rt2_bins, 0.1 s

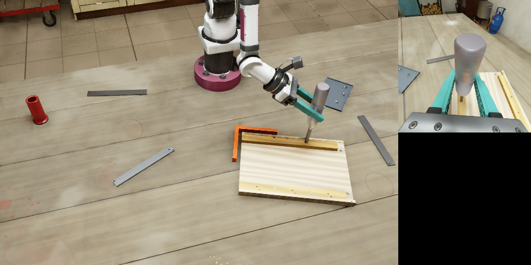R 396 168 913, 43 74 -52, 87 -50 0, 36. Camera 1045 -352 1668, -65 18 -74, 26 97 0

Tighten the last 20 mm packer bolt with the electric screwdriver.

0 128 128 129 128 128 128 255
